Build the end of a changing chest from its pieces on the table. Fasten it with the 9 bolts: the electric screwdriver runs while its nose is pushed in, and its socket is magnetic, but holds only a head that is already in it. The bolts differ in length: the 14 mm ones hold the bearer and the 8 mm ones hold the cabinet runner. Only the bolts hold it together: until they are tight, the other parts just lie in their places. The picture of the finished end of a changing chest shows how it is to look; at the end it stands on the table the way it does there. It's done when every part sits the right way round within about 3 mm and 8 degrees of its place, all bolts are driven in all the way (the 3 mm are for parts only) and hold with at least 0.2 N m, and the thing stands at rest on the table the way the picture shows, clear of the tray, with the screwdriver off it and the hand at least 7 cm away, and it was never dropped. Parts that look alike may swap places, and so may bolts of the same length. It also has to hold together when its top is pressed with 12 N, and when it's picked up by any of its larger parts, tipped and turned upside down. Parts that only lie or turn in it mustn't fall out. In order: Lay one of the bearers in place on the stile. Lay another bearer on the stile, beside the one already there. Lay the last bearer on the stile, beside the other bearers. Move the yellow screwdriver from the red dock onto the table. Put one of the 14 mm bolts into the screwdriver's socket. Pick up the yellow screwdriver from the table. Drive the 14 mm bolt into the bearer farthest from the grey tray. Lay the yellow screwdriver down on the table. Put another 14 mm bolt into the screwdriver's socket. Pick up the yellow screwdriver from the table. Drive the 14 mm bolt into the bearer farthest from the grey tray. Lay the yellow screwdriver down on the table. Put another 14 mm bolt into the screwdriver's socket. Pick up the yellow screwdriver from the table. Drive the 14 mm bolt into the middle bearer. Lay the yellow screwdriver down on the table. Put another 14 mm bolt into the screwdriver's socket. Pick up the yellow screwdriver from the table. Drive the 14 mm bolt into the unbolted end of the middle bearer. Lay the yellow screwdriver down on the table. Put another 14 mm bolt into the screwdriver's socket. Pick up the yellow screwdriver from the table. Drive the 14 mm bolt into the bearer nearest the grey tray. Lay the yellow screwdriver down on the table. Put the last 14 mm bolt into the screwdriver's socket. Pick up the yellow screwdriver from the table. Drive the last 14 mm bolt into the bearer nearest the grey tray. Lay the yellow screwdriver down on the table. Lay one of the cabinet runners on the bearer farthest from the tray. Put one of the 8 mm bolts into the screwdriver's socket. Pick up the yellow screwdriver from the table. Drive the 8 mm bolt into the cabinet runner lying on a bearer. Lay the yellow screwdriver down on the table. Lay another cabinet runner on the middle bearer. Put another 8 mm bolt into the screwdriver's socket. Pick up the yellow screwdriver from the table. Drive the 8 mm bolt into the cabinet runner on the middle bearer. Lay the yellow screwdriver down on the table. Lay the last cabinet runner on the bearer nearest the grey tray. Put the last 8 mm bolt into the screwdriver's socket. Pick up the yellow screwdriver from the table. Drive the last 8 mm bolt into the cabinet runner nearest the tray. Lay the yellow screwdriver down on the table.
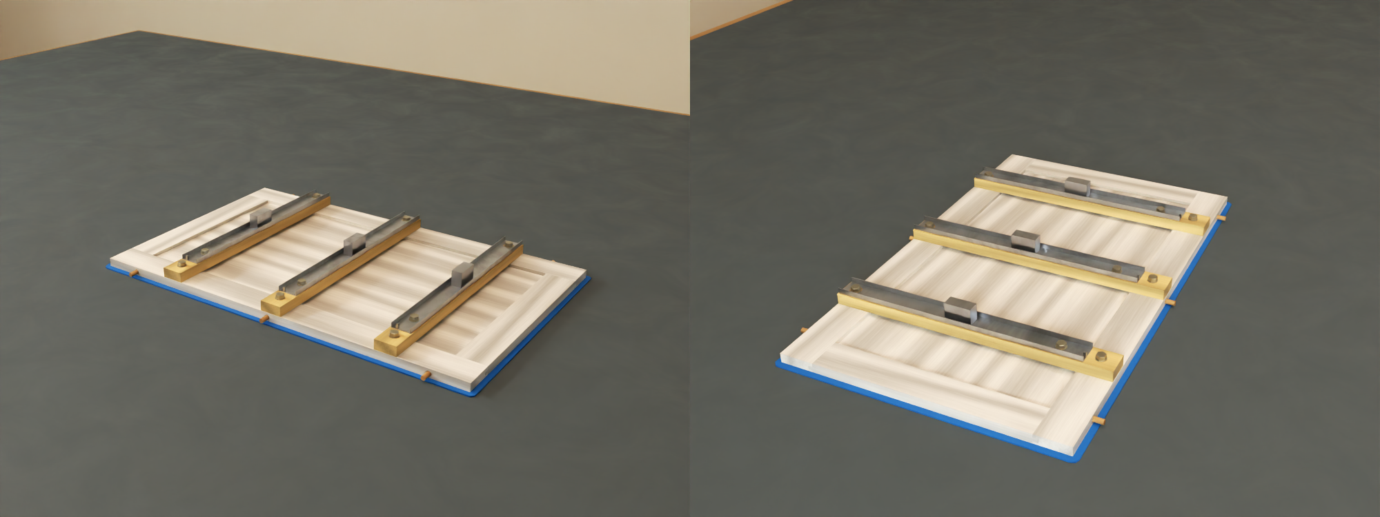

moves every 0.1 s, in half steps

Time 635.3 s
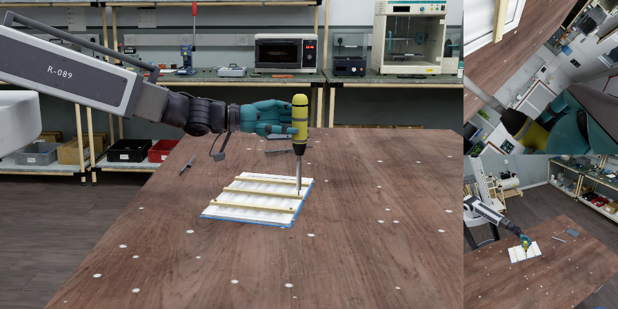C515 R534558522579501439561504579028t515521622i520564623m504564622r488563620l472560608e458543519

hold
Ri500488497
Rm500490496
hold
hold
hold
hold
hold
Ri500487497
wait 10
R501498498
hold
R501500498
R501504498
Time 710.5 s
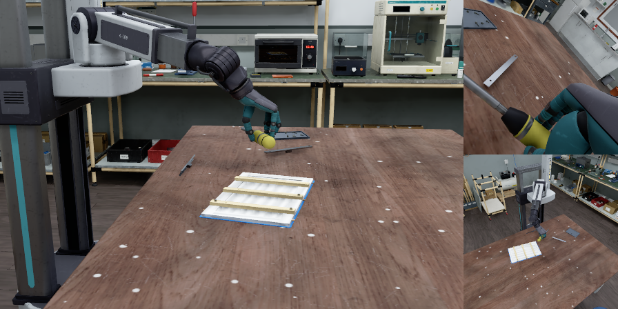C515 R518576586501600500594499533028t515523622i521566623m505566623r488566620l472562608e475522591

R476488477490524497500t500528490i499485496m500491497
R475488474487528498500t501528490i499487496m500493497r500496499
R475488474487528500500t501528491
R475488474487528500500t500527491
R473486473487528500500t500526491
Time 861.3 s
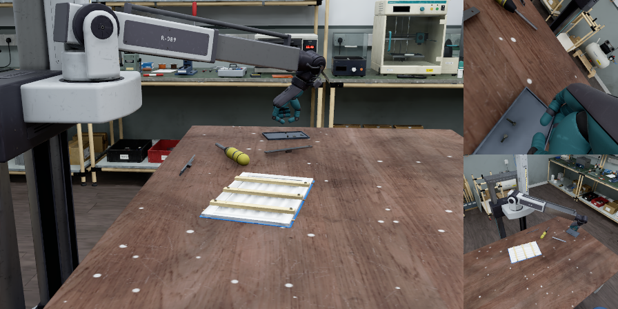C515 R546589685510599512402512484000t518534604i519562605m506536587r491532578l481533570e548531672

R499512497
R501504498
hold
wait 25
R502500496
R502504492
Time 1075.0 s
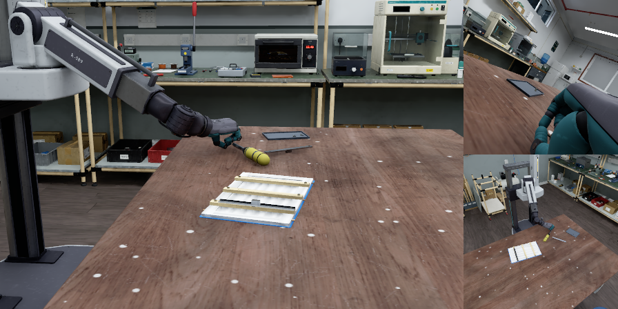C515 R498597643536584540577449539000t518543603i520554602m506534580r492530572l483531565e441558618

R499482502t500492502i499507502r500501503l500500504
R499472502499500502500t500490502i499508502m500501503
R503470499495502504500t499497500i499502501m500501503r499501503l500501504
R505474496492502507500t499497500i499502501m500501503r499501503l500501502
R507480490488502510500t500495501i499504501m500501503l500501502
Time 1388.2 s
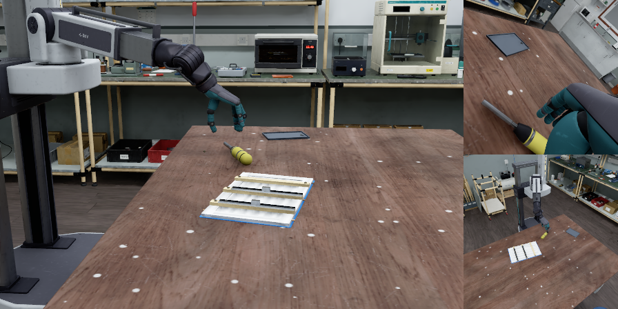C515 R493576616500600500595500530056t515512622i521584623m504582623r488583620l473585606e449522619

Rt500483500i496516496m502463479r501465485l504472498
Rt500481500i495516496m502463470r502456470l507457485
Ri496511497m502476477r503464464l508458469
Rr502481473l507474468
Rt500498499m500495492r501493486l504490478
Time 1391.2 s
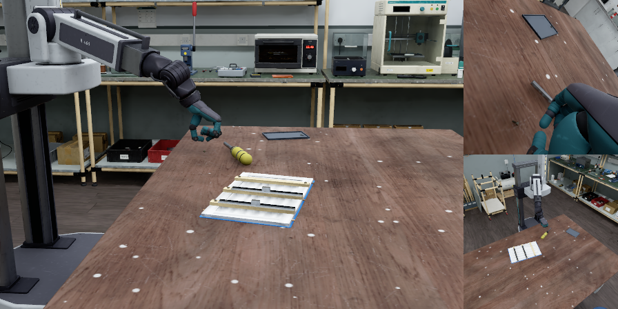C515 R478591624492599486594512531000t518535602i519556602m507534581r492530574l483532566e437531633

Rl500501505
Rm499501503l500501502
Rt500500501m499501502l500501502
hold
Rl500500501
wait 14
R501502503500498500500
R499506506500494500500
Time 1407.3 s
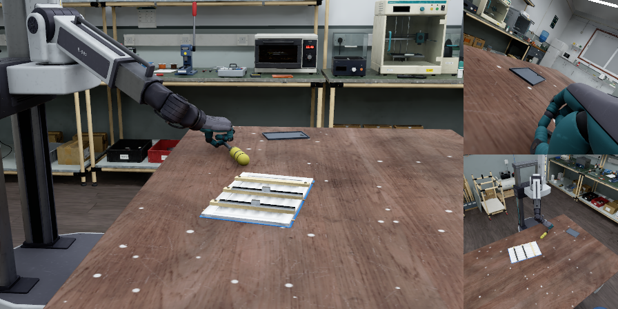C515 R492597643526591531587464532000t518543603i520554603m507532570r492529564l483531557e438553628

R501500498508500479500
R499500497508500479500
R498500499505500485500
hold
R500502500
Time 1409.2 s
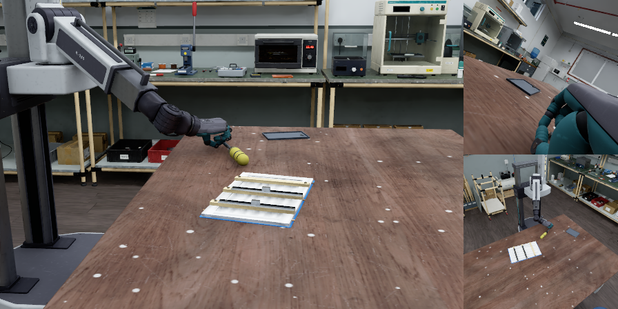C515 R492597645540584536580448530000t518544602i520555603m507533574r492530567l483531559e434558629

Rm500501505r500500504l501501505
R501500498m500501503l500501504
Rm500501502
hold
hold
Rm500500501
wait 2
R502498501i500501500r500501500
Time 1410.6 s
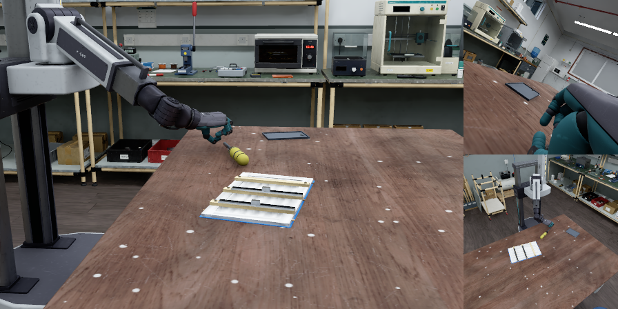C515 R492592646539585535581450530000t518535604i519561604m506535583r491531576l482531569e433553631

R507480490489502512500t500495501i499505500m500501503
R510486485488504514500t500491500i499508501m500501502
R508490484487504516500t500489501i499510501
R509490487485504517500t499490502i498510501
R509490487485504517500t499493501i499507500
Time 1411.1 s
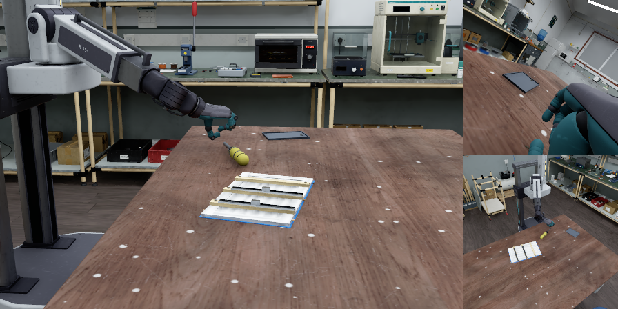C515 R493588642528593524588465532015t517524605i517571605m506536586r492531578l482532570e437543632

R509488487487504516500
R510490485487504516500
R509490487486504518500
R509490487486502518500
R510490485487502516500
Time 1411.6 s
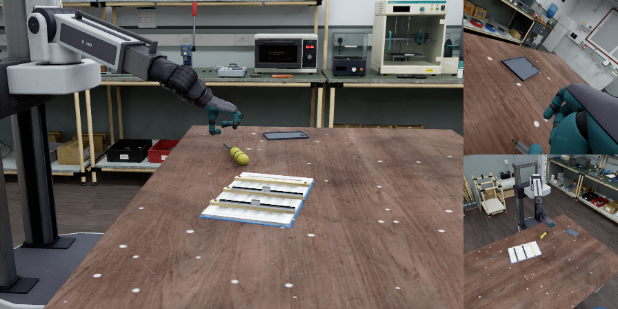C515 R495586639515598512593482532020t516521605i517575605m506536586r492531578l482532570e443534633

R510490485487504516500
R509490487487504516500
R507492490488502514500
R506494492491502509500
R505498496495502506500
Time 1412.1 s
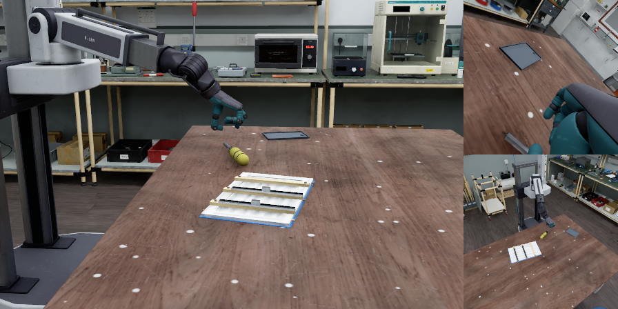C515 R496583635501600501595499531020t516521605i517575605m506536586r492531578l482532570e449528634

hold
hold
hold
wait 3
Rt500499501i500501502m500500501
Rt501496505i500508509m499505507r499501503l500501502
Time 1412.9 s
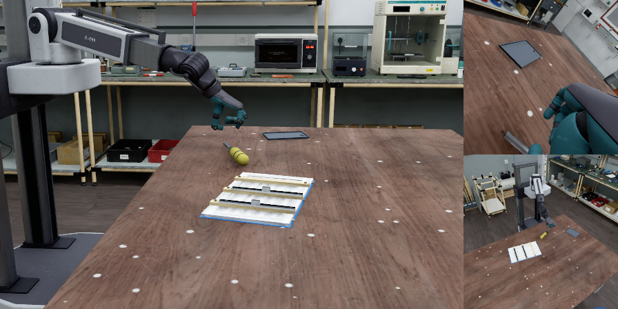C515 R496583634500600500595500531020t516521605i517575605m506536587r492531578l482532570e450528635

Rt502486513i501518514m498525528r498510524l499505515
Rt499476515i502523512m498545534r496538542l494524531
Rt495474511i504517506m499556527r495561538l490552531
Rt498482505m500542512r495563519l491559516
Ri503505499m500528502r501538503l493546500
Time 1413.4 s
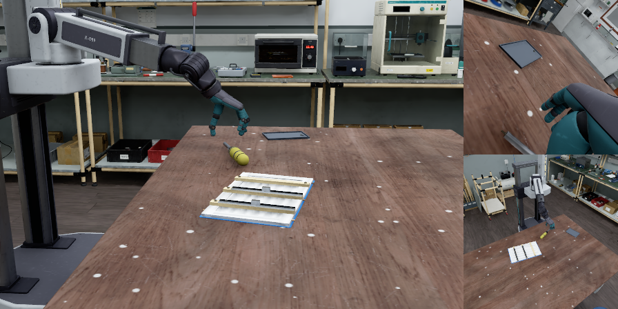C515 R496583634500600500595500531088t514493622i520600620m504591623r486586623l473577606e450528635

Rt501497500m500514500r501519497l500522494
Rm500507499r502507498l501509496
Rt499500499i500499500m500501499l501502499
R503500495t500504499i500496501m500496499r500498499l500497501
R505500489t500508500i500493502m500492500r500493500l500493503
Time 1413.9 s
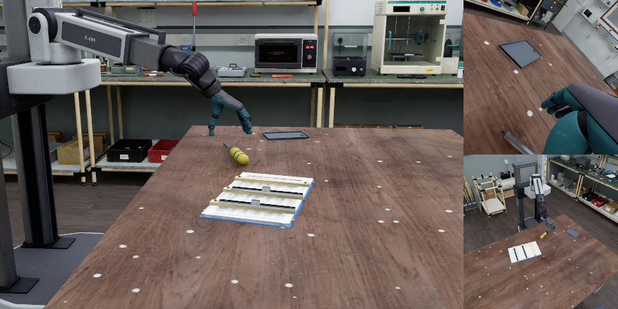C515 R496583634500600500595500531093t515491622i521601620m504603623r488604620l472599600e450528634

R510500476t500510500i500492502m500490500r500490500l501493503
R513500462t500511500m500489500r500489500l500497502
R515500454t500511500i500494501m500489500r500489500l500497502
R517500450t500511500i500493501m500489500r500489500l500495502
R517500448t500508500i500490501m500495500r500496500l501492503
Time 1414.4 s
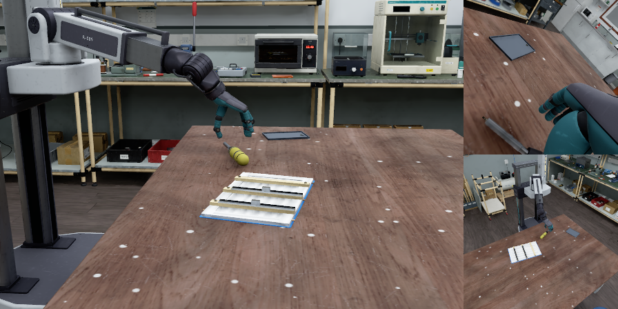C515 R500583624500600500595500531067t515507622i521591622m504587623r488588620l472591604e454528626

R518500446t500501500m500496500r500496500l500497501
R517500448t500499500l500497501
R517500450t500499500
R514500460t500502500
R509500473t500502500i500498500m500499500
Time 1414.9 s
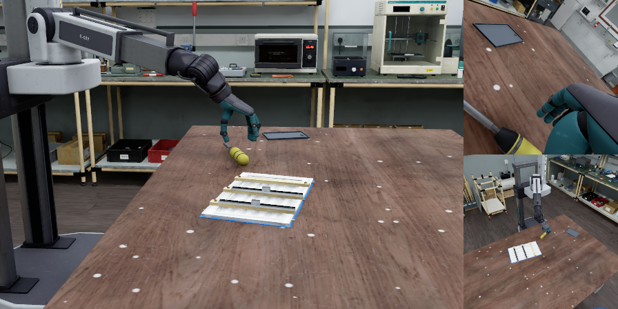C515 R504583611500600500595500531059t515510622i521583623m504583623r488584620l472585605e459528614

R505500487t500506500i500496501m500498500
R503500495t500501500i500500501m499500500
Ri500501500
Rm500501500
hold
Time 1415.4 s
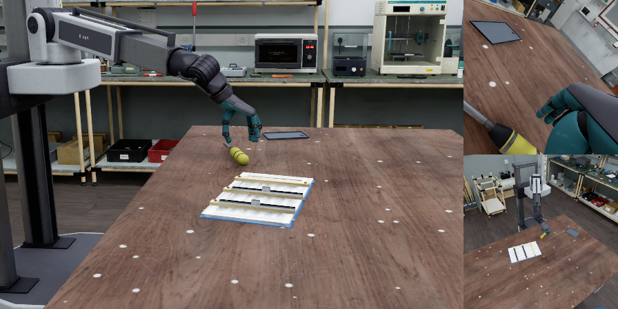C515 R504583609500600500595500531056t515512622i521582623m504583623r488584620l472585606e460528612

hold
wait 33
R498506499
R496516498500502500500
R493528496501504498500
R492536494501506498500
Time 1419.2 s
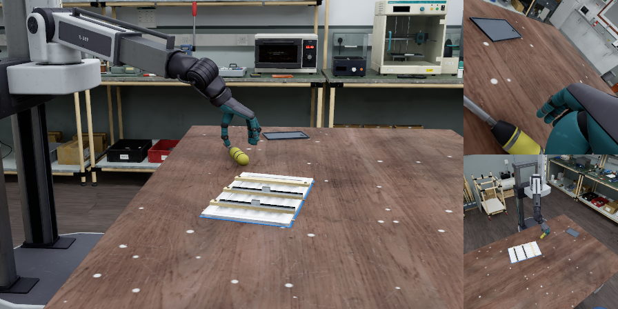C515 R503586609500600500596500529056t515512622i521583623m504583623r488584620l472585606e458531612

R494538495500506500500
R496536498
R500526500
R500516500
hold
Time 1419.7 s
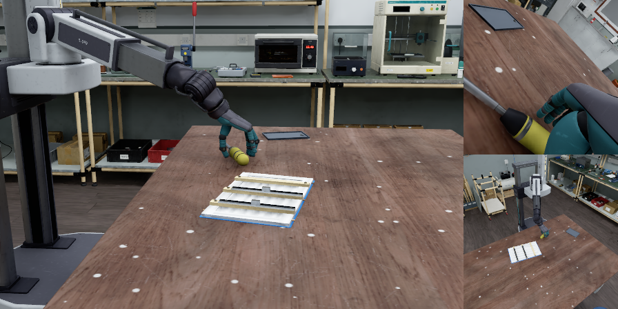C515 R502593608500600500596499527056t515512622i521583623m504583623r488584620l472585606e457538612

hold
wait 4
Rt500503500i500497500m500497500r500498500l500497501
Rt500505500i500494500m500495500r500496500l500495501
Rr500496500
Ri500495500m500495500r500495500l500496501
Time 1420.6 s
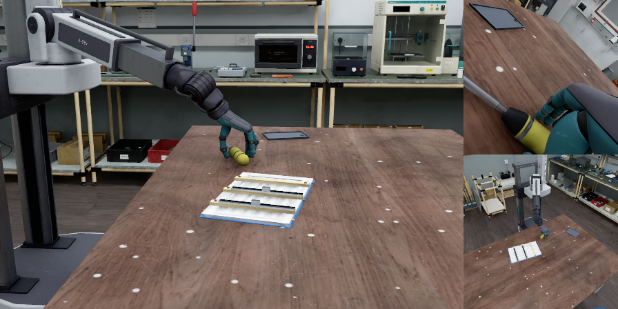C515 R502594608500600500596500527048t515515622i521578623m504579623r488581620l472581607e457538612

Ri500495500m500495500r500495500l500499500
Rt500501500i500495500m500495500r500495500l500497501
Rt499502500i500495500m500495500r500494500l501497501
Rt499503500i500495500m500495500r500494500
Rt500504500i500495500m500495500r500494500l500495501
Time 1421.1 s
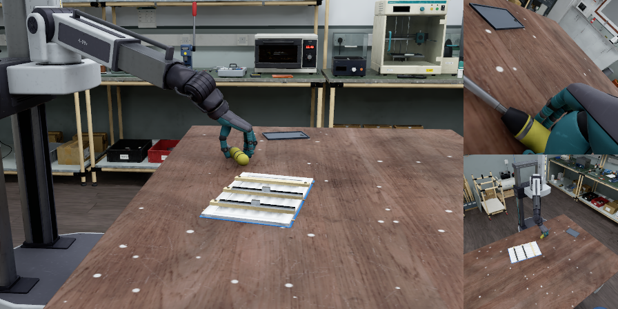C515 R502594608500600500596500527038t515518622i521571623m504572623r488573620l473577607e457538612

Rt500505500i500495500m500495500r500494500l500495500
Rt500505500i500495500m500495500r500494500l500495500
Rt500500499i500495500m500495500r500494500l500496500
Rt500502500i500498500m499500500r500494500l500494500
Rt501508498i500497499m500500499r500498499l500492500
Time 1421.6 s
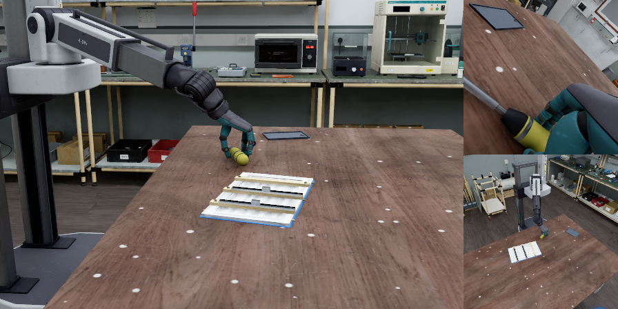C515 R502594608500600500596499527032t515519622i521566623m504566623r488565620l472569608e457538612

R500502500t501514497i500496499m500500499r500498499
Rm500498499r500497499
Ri500495499r500498499
Rt501511498l500499500
hold
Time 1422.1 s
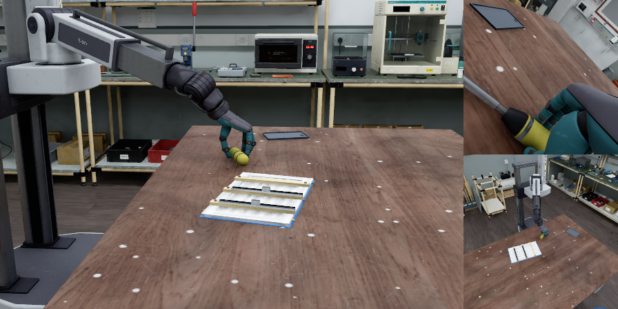C515 R502594608500600500596500527030t515521622i521566623m504567622r487566620l472563608e457538612

hold
Rt502519495i499490498m500496499
Rt503532489i499483496m501492498r501496499
Rt505540483i499479493m501490496r501495499
Ri499479493m501490496
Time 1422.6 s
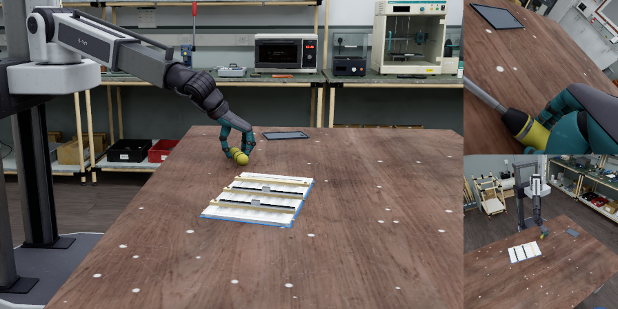C515 R502594608500600500596500527028t515522622i521565623m504566622r488566619l472563608e457538612

Rt505540482i499478493m500489496l500499500
Rr500494498
hold
hold
Ri498478493r500495499
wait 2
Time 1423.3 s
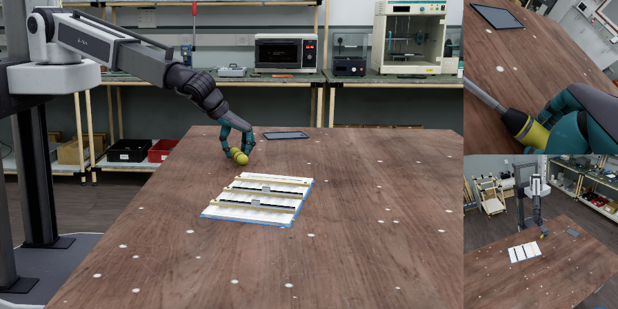C515 R502594608500600500596500527028t515522622i522565623m504565622r487566619l472562608e457538612

hold
Rr501494498
hold
hold
Rr500495499
hold
hold
Rr501494498
hold
hold
Rr500495499
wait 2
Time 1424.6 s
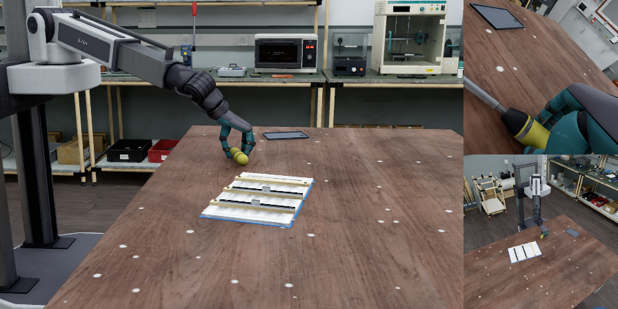C515 R502594608500600500596500527028t515522622i522565623m504565622r488566620l472562608e457538612

hold
Rr501494498
Rm501489496
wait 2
Rr500495499
R502496501
R504488500
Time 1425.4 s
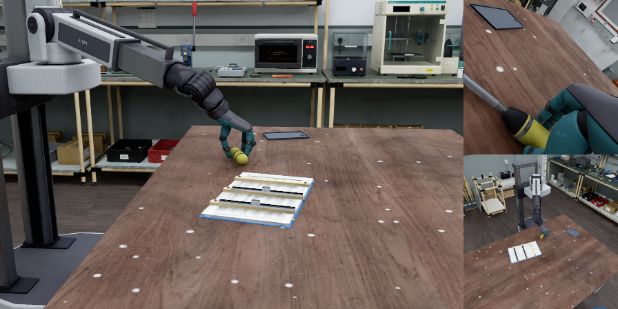C515 R502594608500600500596500527028t516523622i522565623m505565623r488565620l472562608e457538612

R510474498i498477493r500494498
R517458493t503539482
R534454481i498476492
R553460471r501496499
R566466464
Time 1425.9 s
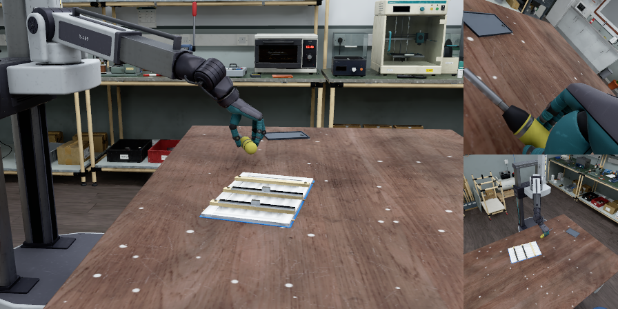C515 R509585605500600500596500527027t517523622i518566623m504565622r487564619l472562608e464530608

R571468462t502539483
R571468462
R569468466t501539483r500497499
R554474474
R537482481
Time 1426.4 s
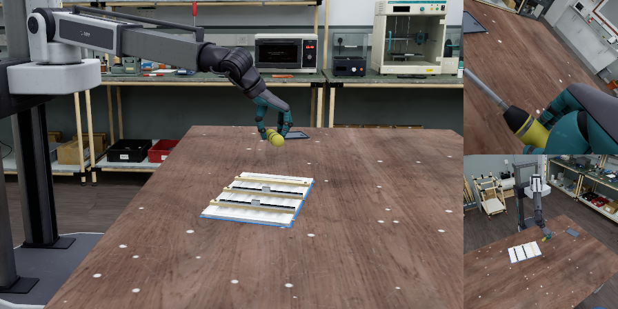C515 R528577595500600500596500527027t516523622i518566623m504565622r488564619l472562608e481524599

R518490491
Rt501539483
hold
Rt500539483
hold
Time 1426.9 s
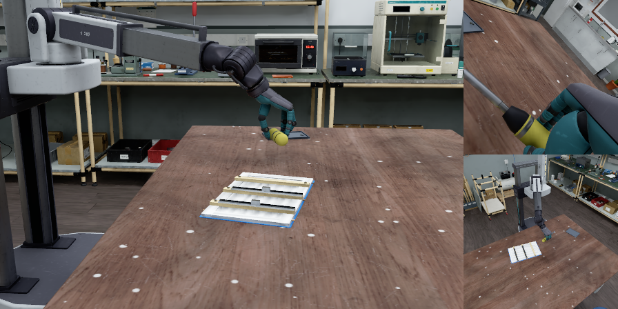C515 R529576594500600500596500527027t515523622i518565623m504565623r488565619l472562608e483523598

R502498501
B500498500
B501494500
Ri502476493 B501488500
B502483500
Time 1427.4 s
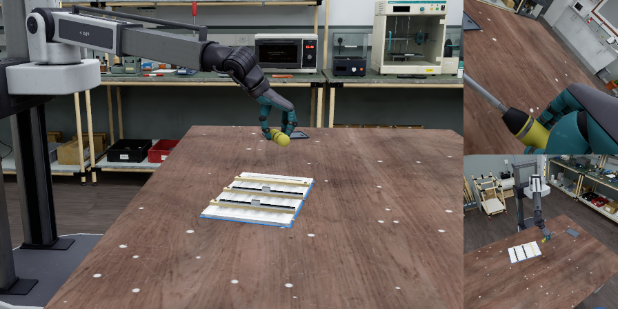C515 R529576591500600500596500527028t515523622i519565623m504565623r488565619l472562608e483523595

Rm500488495 B502479500
Ri500477493 B503474500
Rt502540482i500478493 B503469499
Rr500496499 B503464499
B504460500
